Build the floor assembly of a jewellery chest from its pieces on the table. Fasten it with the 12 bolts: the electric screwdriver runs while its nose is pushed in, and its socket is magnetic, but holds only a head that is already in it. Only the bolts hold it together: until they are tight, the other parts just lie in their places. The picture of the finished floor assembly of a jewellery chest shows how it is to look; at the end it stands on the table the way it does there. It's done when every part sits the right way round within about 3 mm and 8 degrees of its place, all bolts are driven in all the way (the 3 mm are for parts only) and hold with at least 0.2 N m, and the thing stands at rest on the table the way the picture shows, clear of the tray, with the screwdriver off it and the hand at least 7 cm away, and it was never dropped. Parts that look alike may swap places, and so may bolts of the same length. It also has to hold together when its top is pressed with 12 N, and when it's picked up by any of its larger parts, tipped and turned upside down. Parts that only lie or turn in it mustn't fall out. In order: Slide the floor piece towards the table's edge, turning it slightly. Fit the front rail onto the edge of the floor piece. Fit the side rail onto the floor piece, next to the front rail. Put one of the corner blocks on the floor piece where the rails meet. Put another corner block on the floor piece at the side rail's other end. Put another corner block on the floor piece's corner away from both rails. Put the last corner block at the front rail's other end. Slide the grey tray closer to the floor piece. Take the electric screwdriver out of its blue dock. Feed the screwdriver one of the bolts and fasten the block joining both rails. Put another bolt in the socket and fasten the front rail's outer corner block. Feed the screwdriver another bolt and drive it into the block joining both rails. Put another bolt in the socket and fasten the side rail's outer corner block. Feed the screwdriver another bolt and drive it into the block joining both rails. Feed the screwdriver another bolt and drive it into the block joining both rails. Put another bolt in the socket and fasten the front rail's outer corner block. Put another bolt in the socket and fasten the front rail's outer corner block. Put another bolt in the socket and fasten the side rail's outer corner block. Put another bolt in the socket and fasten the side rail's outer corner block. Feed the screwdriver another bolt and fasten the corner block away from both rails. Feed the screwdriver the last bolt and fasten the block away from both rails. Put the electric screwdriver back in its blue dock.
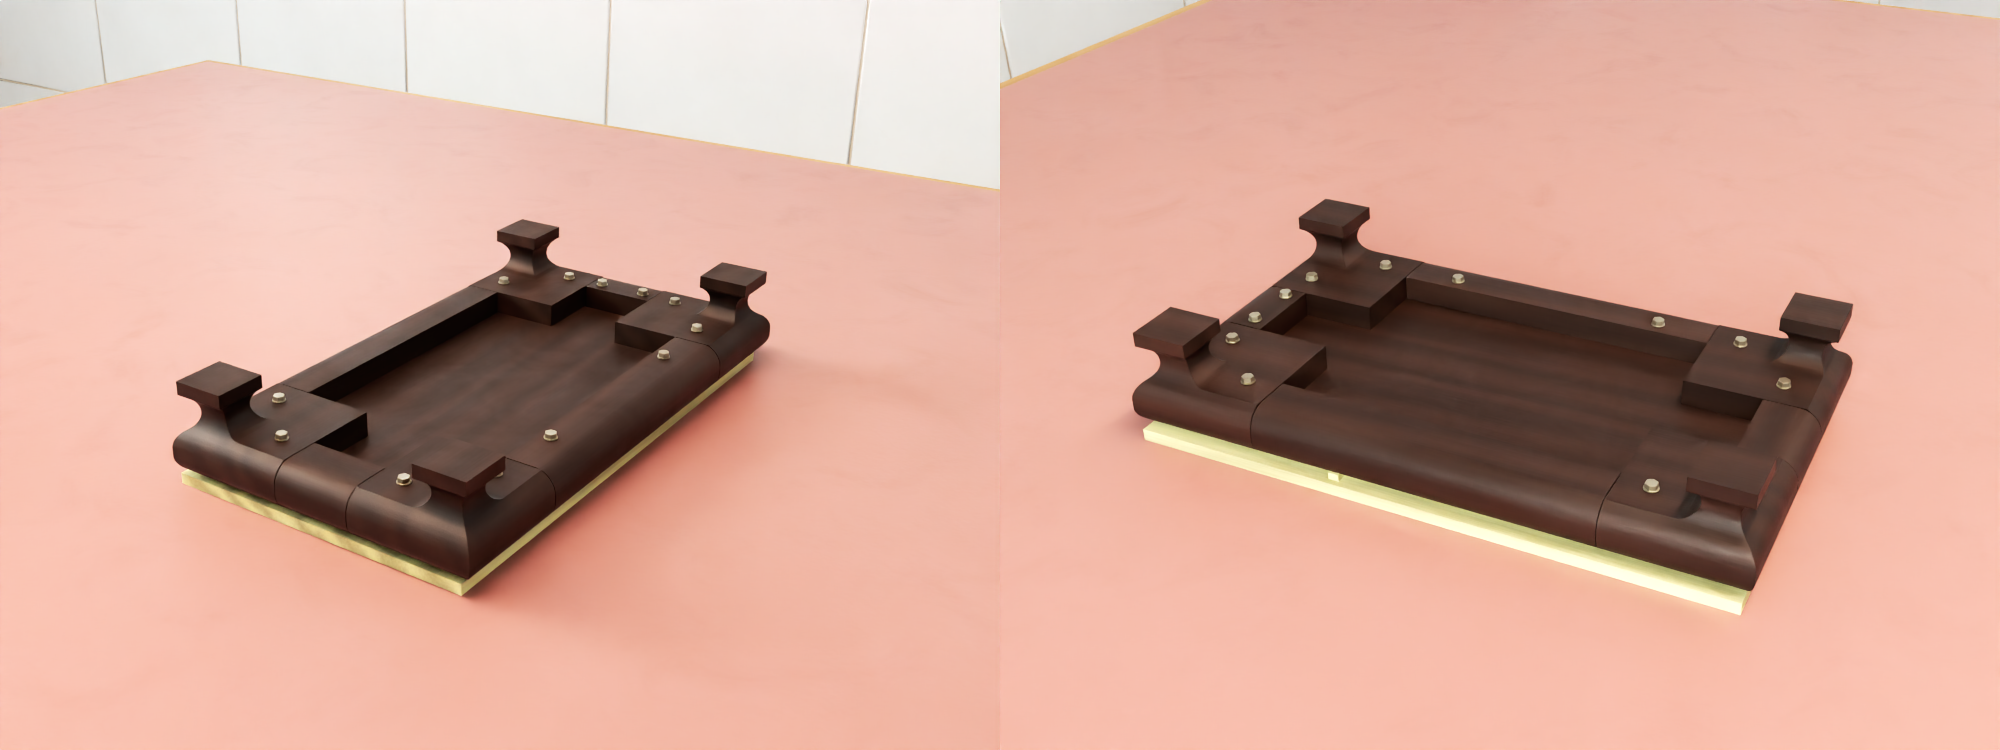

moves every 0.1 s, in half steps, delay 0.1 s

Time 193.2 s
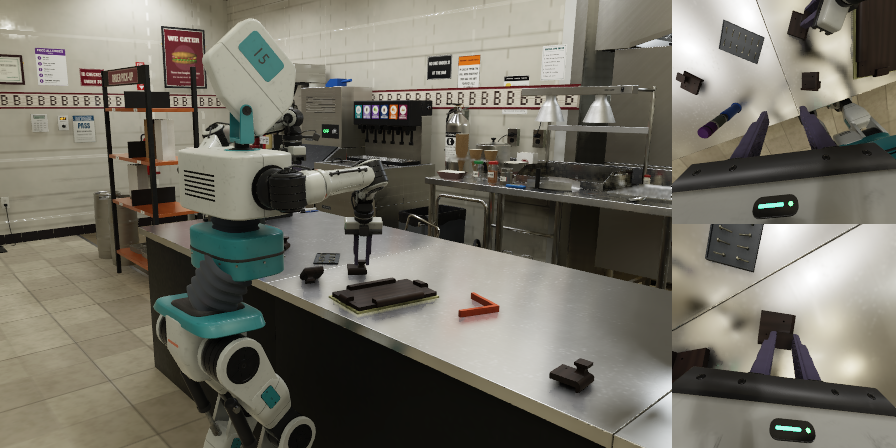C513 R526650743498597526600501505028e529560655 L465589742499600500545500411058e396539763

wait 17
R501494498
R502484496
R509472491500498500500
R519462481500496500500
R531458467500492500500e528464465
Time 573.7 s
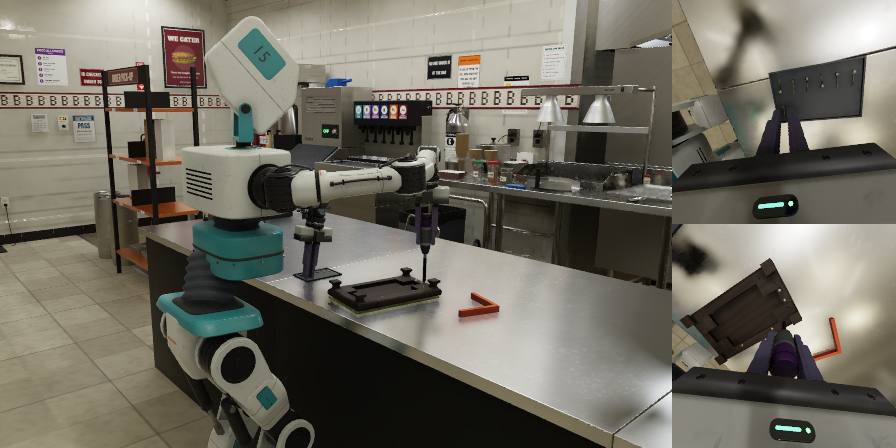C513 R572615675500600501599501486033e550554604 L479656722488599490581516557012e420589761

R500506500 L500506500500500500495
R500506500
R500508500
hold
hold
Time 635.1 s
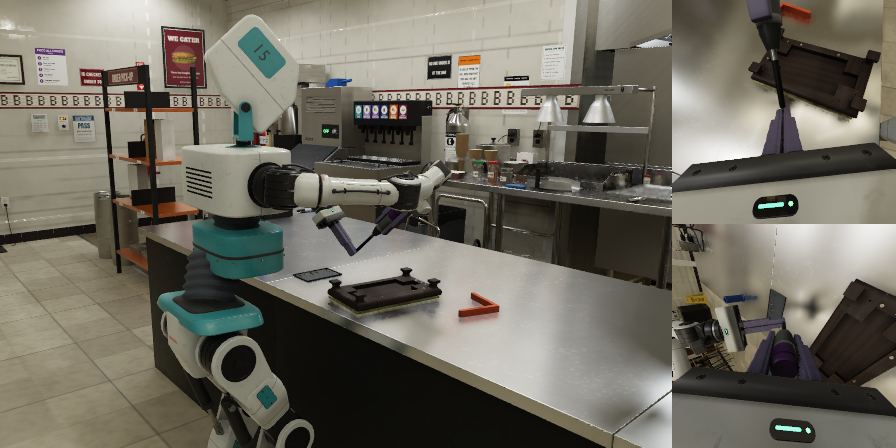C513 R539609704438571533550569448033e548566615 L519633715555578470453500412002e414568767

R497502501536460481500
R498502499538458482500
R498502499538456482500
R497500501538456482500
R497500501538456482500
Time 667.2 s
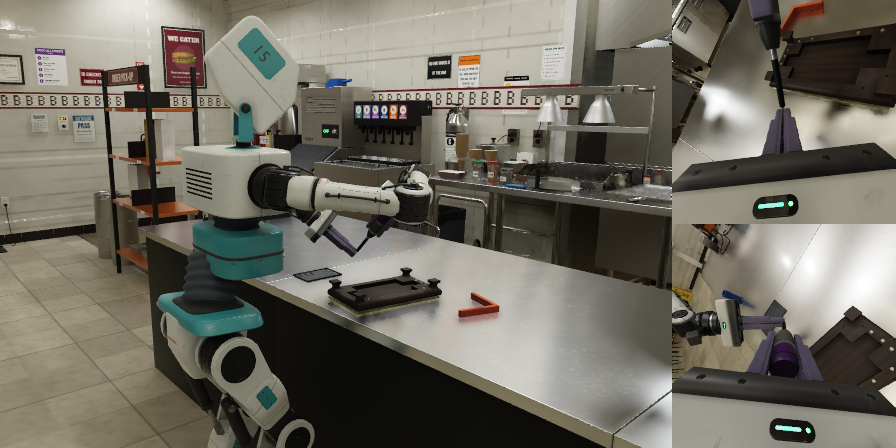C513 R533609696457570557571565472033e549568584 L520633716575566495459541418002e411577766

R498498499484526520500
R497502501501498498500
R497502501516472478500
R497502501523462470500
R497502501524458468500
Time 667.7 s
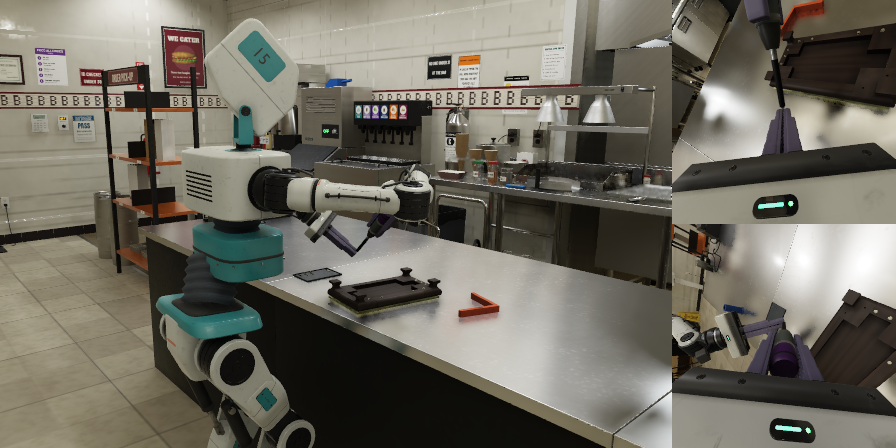C513 R533609696457570557563568463033e550567584 L520633716575566495459541418002e411577766

R497500501526458467500
R497500501526458467500
R497500501526456467500
R499500502526456467500
R497502501526458467500
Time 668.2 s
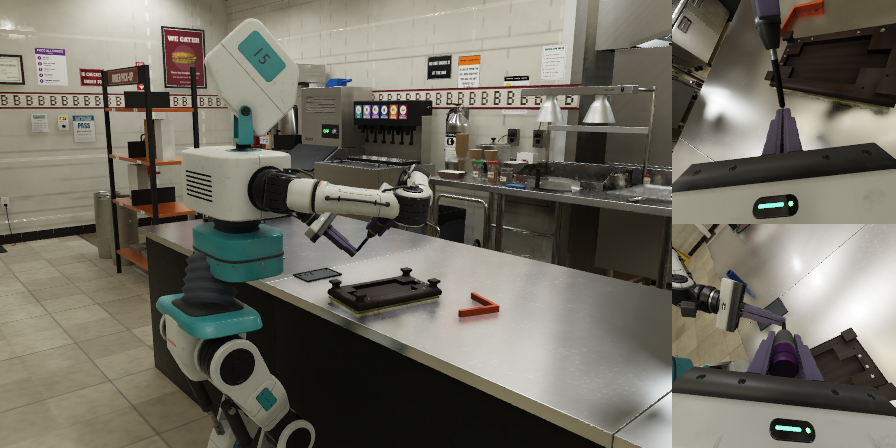C513 R534609696457570557588547508033e549570585 L519633716575566495459541418002e411577766

R497500501526458467500
R499498502525458466500
R499500502524460468500e499502504
R500502500523464472500 L500500500498500499500
R498502499519470475500
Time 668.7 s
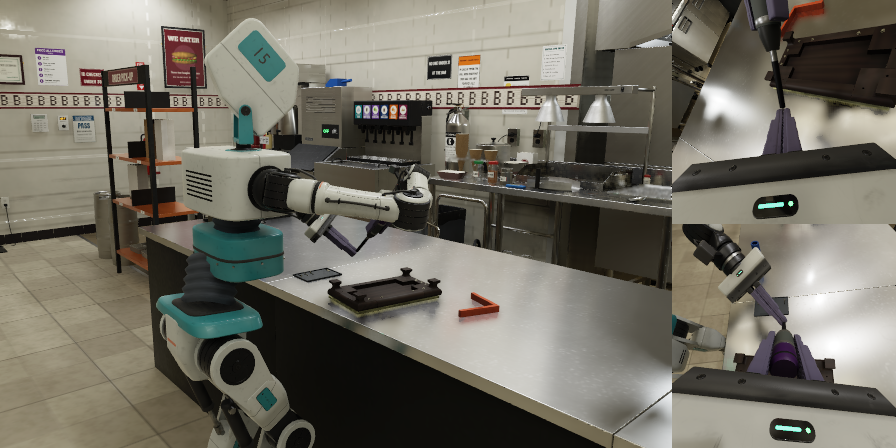C513 R534609697457570556586512550033e549572585 L520633716575566495459541418001e411577766

R497502501511482487500
hold
R499498502500500500500
hold
hold
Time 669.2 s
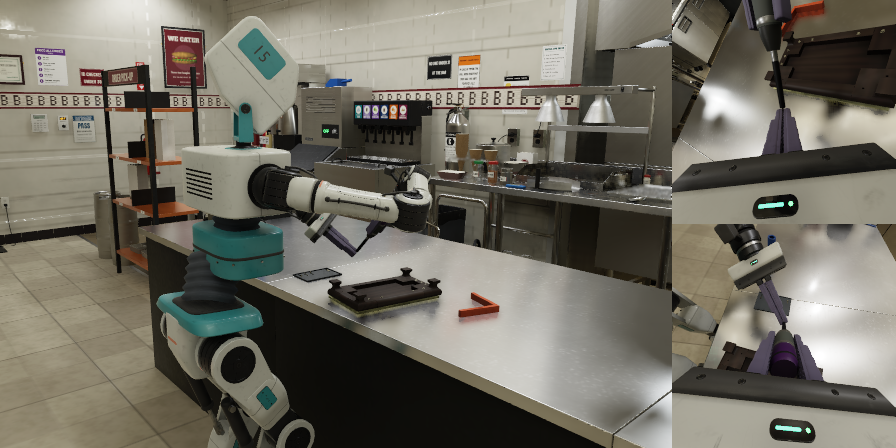C513 R534609697457570557578498562033e549573585 L520633716575565495459540418002e411577766

R500500500
hold
L501498498
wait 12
L501500498500500500514
hold
hold
hold
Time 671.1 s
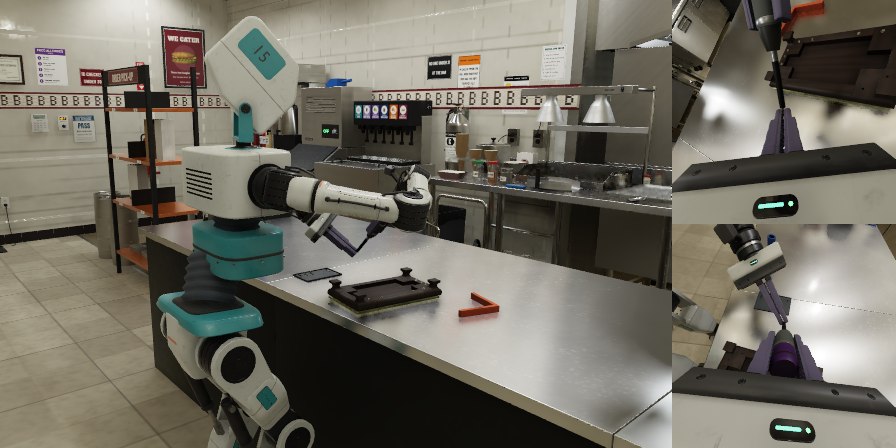C513 R534610697457570556578498562033e549573585 L520633715575565495459540418014e411577766

hold
L497502503
R501496498 L494500504
R504494495 L488498504
R505490491498502499500 L485496505498498499500
R502488482494506498500 L484498509496490501500
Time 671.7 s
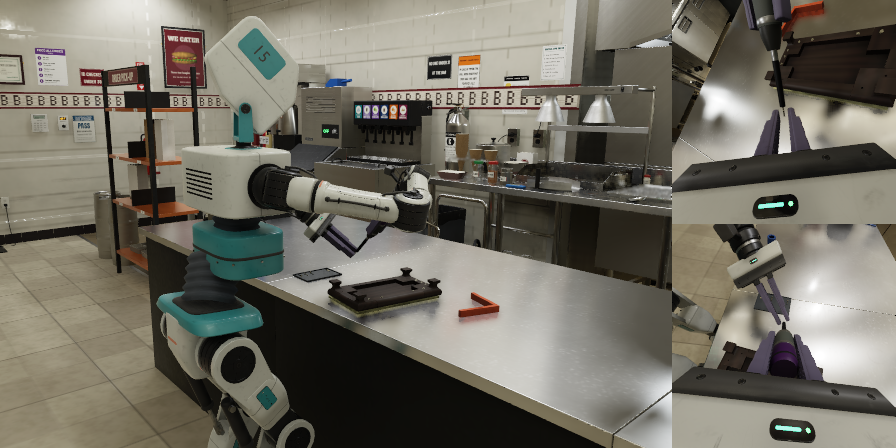C513 R534609696457570557578498562033e549573585 L519633716575565495459540418016e410576766

R497488471490510499500 L483502513493480502500
R491492461482518496500 L480504514488470504500
R486496450475524493500 L481508517483462505500
R478498441468530493500 L481510519479458505500
R474500436464534494500 L481510519479454505500e513518494
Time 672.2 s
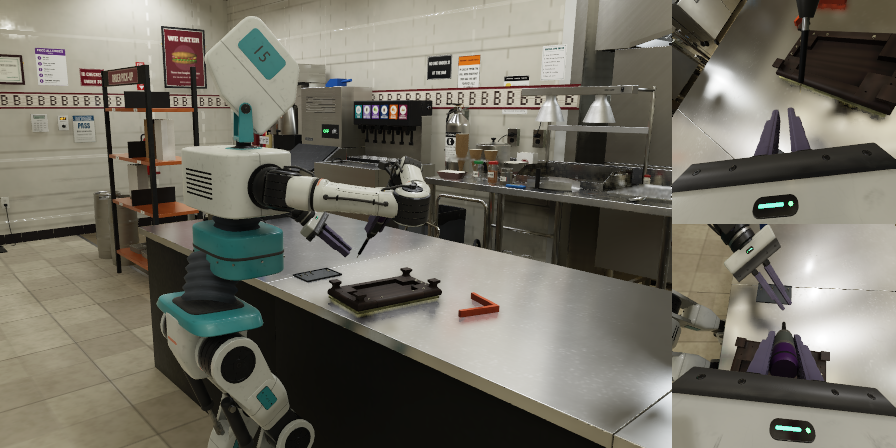C513 R532607687467579552586503551033e549567579 L514633720574567505478531408016e407580766

R472500435462534493500 L478512520479452505500
R472500435465534492500 L478512520479452505500
R473498433465536492500 L479514518478452507500
R473496431462536493500 L479514518478452507496
R475498434464534494500 L477514517479454505500e522514493
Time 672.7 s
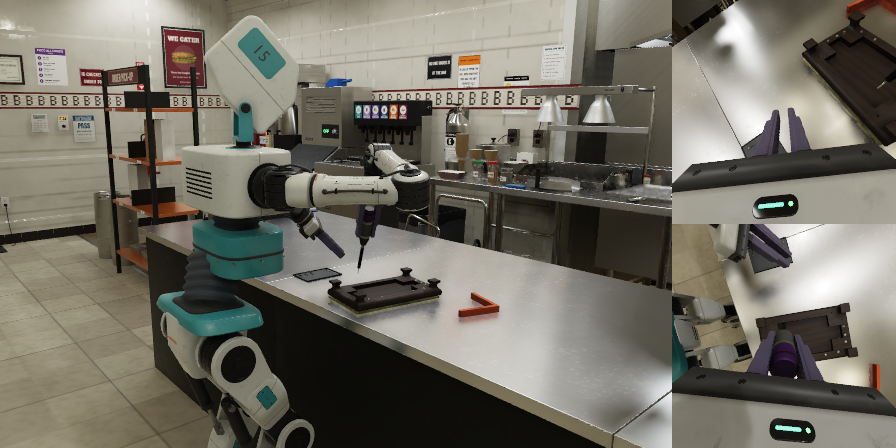C513 R525607669488595529598507518033e548558578 L508637725564574521520511403016e411586763

R474500440467532492500e501468528 L477512517479454505500
R477506450472528494500 L478512515480452508506
R482510462478520496500 L476514515478452507514
R489516477486512497500 L476514515479454505500
R493514489494506500500 L475514517479454505500
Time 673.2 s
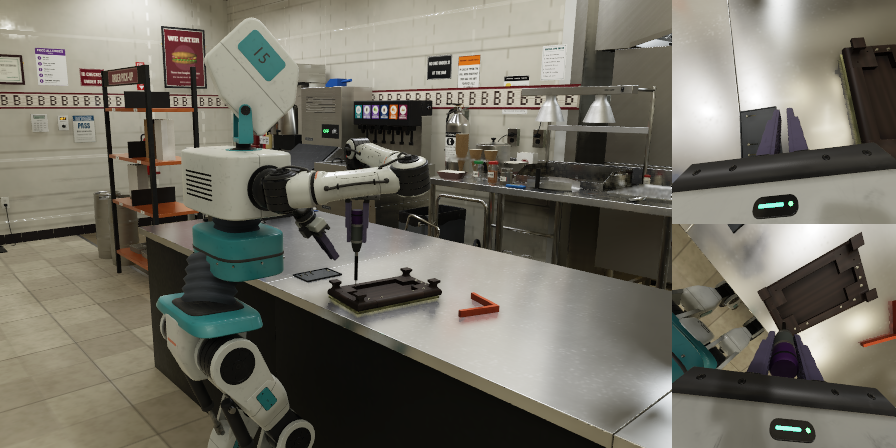C513 R519609654499600503599501489033e549551584 L501641729547583530561494421012e416591761

R498508495 L476514515478452507500
R501502498500500500500 L476512513480452508503
L475512510481454506486
L475512510479454505500e500506494
L476510513479452505500
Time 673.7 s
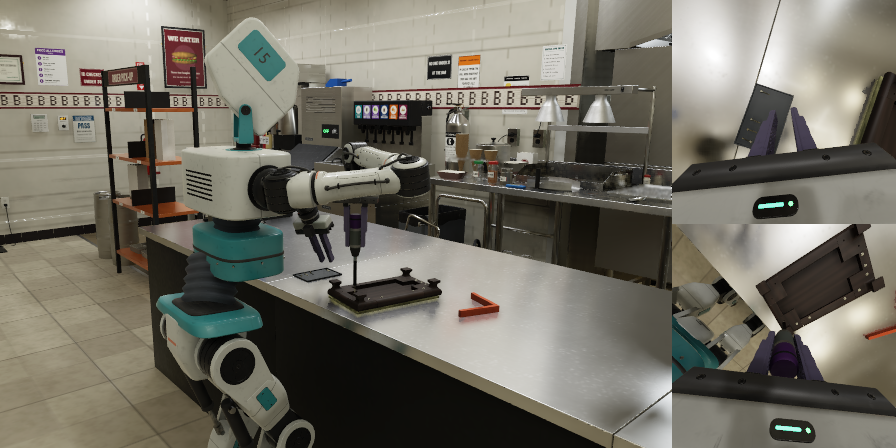C513 R518611652499600500599501486033e549552585 L495644733529591530589486457022e418595759

L477510511478452507500
L478512509478454507500e494504498
L478512509479454505500e491490507
R498498499 L475512510479454505500
L478512509479454505500
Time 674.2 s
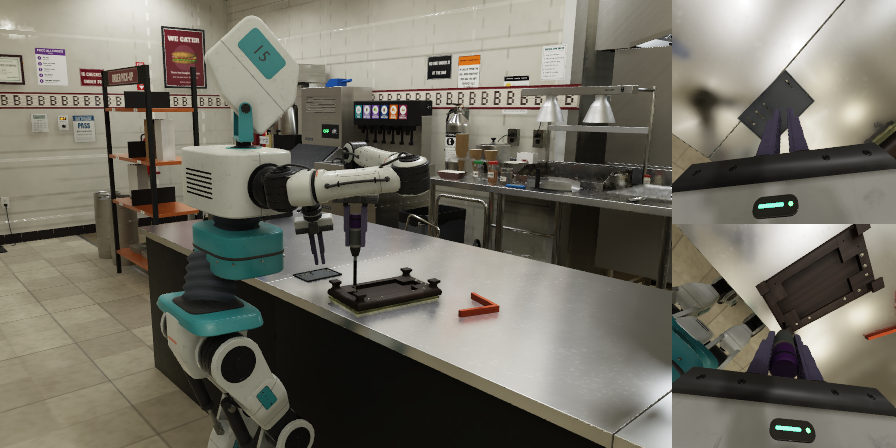C513 R518611652499600501599501486033e549551585 L488647735512598519599487504012e416595759

L478512507479454505500
L480514508481456506500
L485518507483464505500
L488522504488474504500
L493522502493484502500
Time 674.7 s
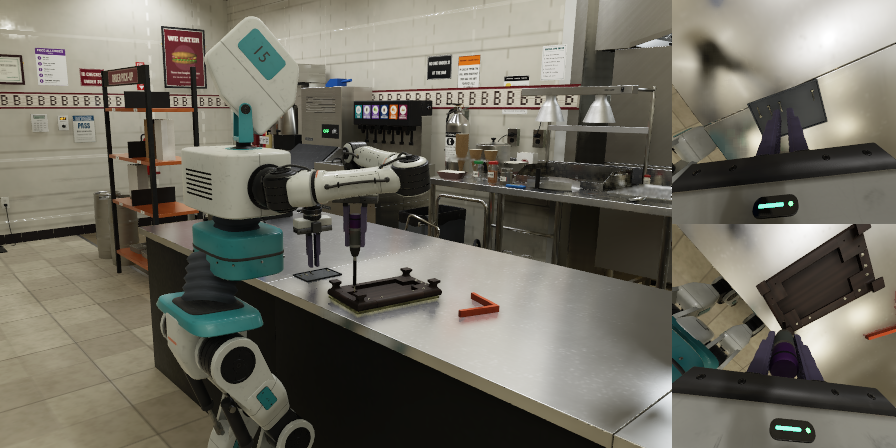C513 R518611652499600500599501486033e549552585 L483651738502600503589497545012e412597759

L497518501497492501500
L498510499
L498504499500500500500
L500500500
hold
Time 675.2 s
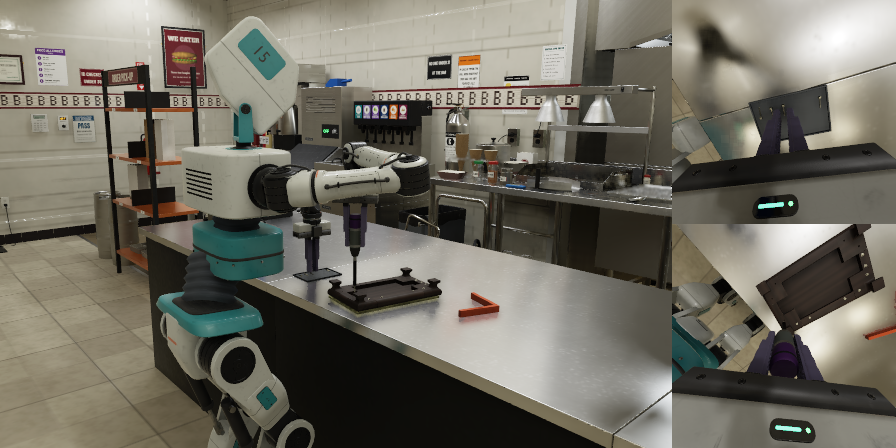C513 R518611652499600500599501486033e549552585 L482655738501600499585500552012e410599758

hold
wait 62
R500502500 L500502500
R500506500 L500506500
R500512500 L501508498500498500500
R500514500 L500508500
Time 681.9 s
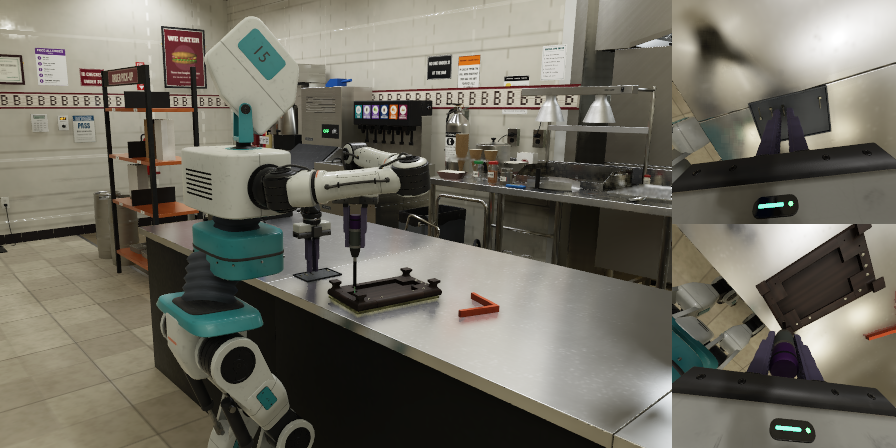C513 R518612652499600500599501486033e549552585 L482655738501600499585500552012e410599758

R502514501 L500508500
R502510501 L500510500
R500508500 L500508500
R500508500 L500506500500500500488
R500508500
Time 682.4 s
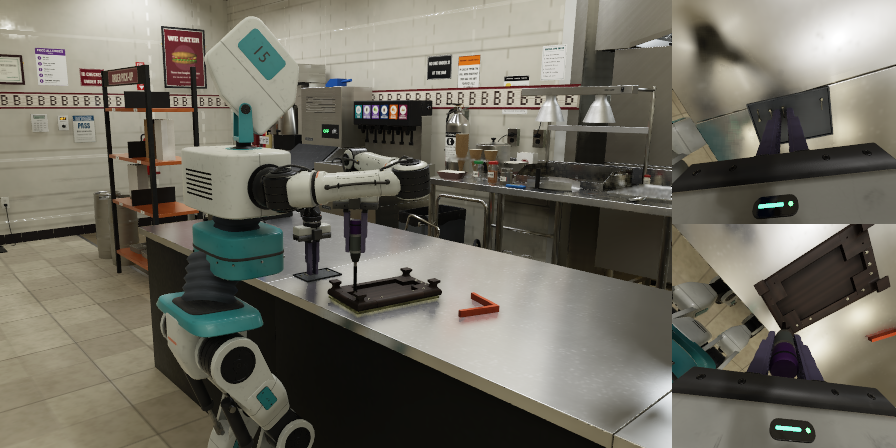C513 R518616652499600500599501486033e549554585 L482658738501600499585500553012e410600757

R500506500 L499502497
hold
L500502500
R502498501
hold
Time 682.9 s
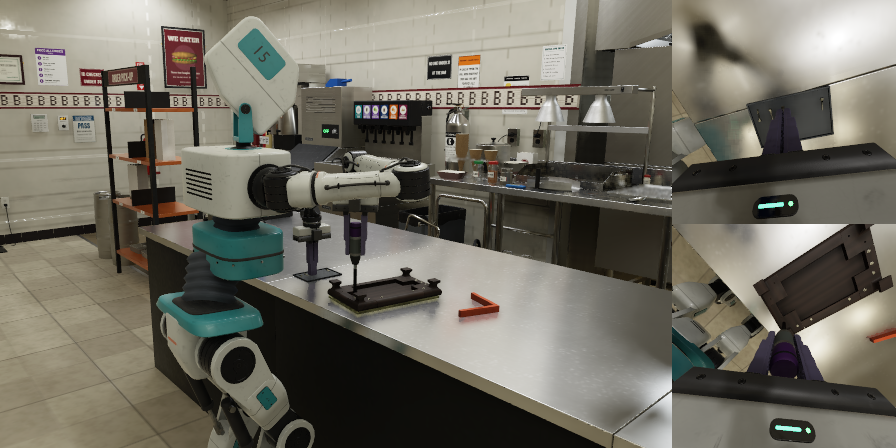C513 R518617652499600500599501486033e549555585 L482658737501600500585499553002e410600757

hold
R500498500
hold
hold
hold
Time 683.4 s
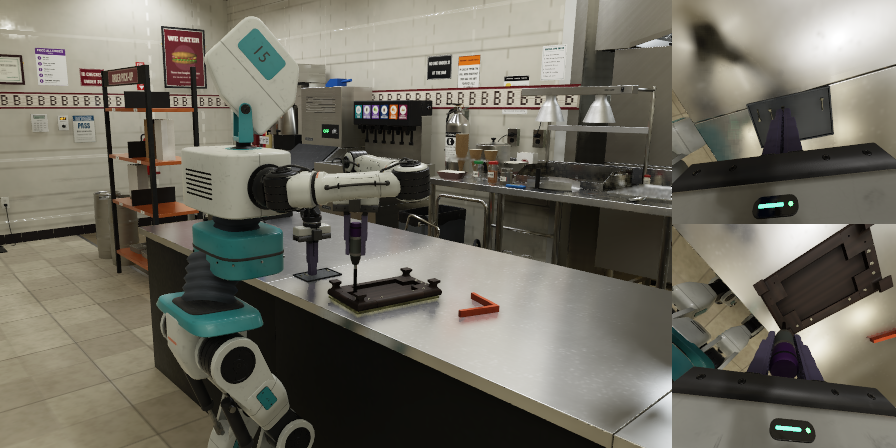C513 R518617652499600501599501486033e549555584 L482658738501600500585500553002e410600757

hold
hold
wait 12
L500498500
R500500500 L500488500500502500500
R500504500 L504478499501506498500
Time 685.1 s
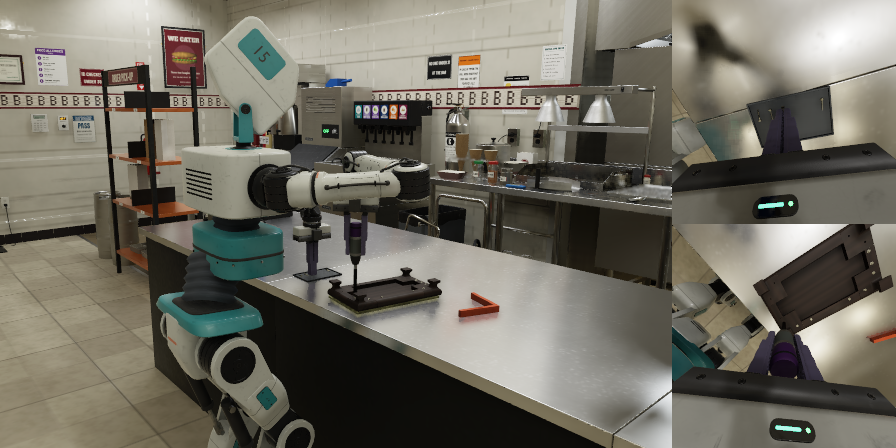C513 R518617653499600500599501486033e549555584 L482658738501600499585500553002e410600757

R500506500 L507474498503512497500
R500506500 L510476495506518496500
R501508498 L513482492506526494500
R501510498 L517486493509532493500
R501510498 L520488492510536491500
